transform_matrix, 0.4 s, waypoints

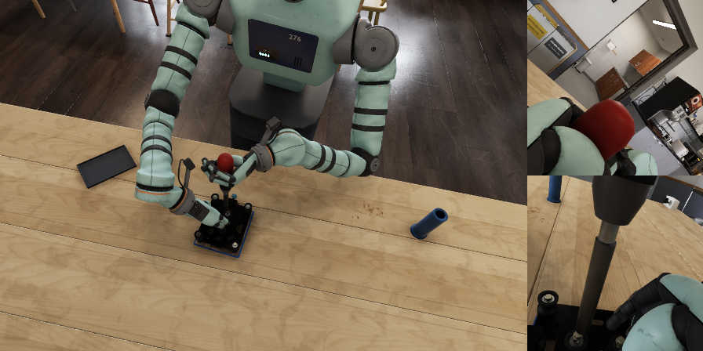R 547 -6 835, -41 17 -90, 39 92 -1, 15, tips 12 20 105, 13 58 105, 5 37 62. L 531 -41 1027, 21 -97 13, -98 -20 10, 0, tips 12 -48 96, 16 -30 99, 4 -31 98. Base. Camera 846 158 1554, -53 -12 -84, -32 94 7
right matrix: -0.825 0.388 -0.411 0.547 0.350 0.922 0.167 -0.006 0.443 -0.006 -0.896 0.835; gripper: 0.015; thumb: 0.012 0.020 0.105; index: 0.013 0.058 0.105; middle: 0.005 0.037 0.062
left matrix: 0.067 -0.976 0.208 0.531 0.145 -0.196 -0.970 -0.041 0.987 0.095 0.129 1.027; gripper: 0.000; thumb: 0.012 -0.048 0.096; index: 0.016 -0.030 0.099; middle: 0.004 -0.031 0.098
base: 0.000 0.000 0.000

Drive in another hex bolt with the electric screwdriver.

right matrix: -0.825 0.388 -0.410 0.530 0.350 0.922 0.167 -0.001 0.443 -0.006 -0.897 0.811; index: 0.012 0.058 0.106; middle: 0.005 0.036 0.061
left matrix: 0.088 -0.974 0.210 0.531 0.123 -0.199 -0.972 -0.045 0.989 0.112 0.102 1.026; thumb: 0.020 -0.065 0.085; index: 0.015 -0.017 0.091; middle: 0.004 -0.031 0.097
